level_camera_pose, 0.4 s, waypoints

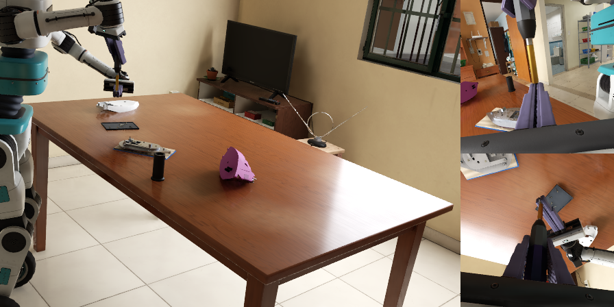R -406 407 2224, 26 87 41, -83 -2 56, 29. L -412 550 2223, 11 2 -99, -99 0 -11, 2. Base. Camera 726, 4 32 95, 99 -12 0
R399602806526587541417498556029 L397637806511502401401500489002 B500500500

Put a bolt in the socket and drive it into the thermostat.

R399603805526589538417500556019 L397638806512500401401500488000
